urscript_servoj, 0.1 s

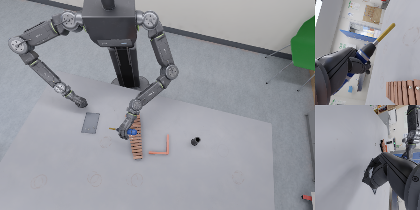R joints 50 75 -103 106 -19 5 28, 387 -286 25, 50 -3 -86, 6 100 0, 0, tips 15 34 90, 16 44 91, 5 38 55, -9 35 49, -18 35 44. L joints 44 26 -66 85 -6 -31 25, 640 33 143, 68 7 -73, -51 76 -40, 0, tips 14 -48 101, 18 -59 104, 4 -34 103, -10 -49 102, -23 -48 91. Torso joints 776. Base. Camera 873 156 1137, -39 8 -92, 8 100 5
servoj([0.8714, 1.3066, -1.8058, 1.8466, -0.3377, 0.0909, 0.4895]) # right
rq_move(255) # right
set_thumb([0.015, 0.034, 0.090]) # right
set_index([0.016, 0.044, 0.091]) # right
set_middle([0.005, 0.038, 0.055]) # right
set_ring([-0.009, 0.035, 0.049]) # right
set_little([-0.018, 0.035, 0.044]) # right
servoj([0.7722, 0.4458, -1.1588, 1.4820, -0.0994, -0.5355, 0.4354]) # left
rq_move(255) # left
set_thumb([0.014, -0.048, 0.101]) # left
set_index([0.018, -0.059, 0.104]) # left
set_middle([0.004, -0.034, 0.103]) # left
set_ring([-0.010, -0.049, 0.102]) # left
set_little([-0.023, -0.048, 0.091]) # left
set_torso([0.776])
set_base([0.000, 0.000, 0.0000])

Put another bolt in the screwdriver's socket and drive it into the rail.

servoj([0.9573, 1.2951, -1.8890, 1.8041, -0.4664, 0.2674, 0.5046]) # right
set_thumb([0.015, 0.037, 0.088]) # right
set_index([0.016, 0.042, 0.090]) # right
servoj([0.7753, 0.4482, -1.1611, 1.4870, -0.0921, -0.5399, 0.4338]) # left
set_thumb([0.013, -0.060, 0.095]) # left
set_index([0.018, -0.056, 0.104]) # left
set_middle([0.004, -0.030, 0.101]) # left
set_little([-0.022, -0.047, 0.091]) # left
set_base([0.000, 0.000, 0.0002])
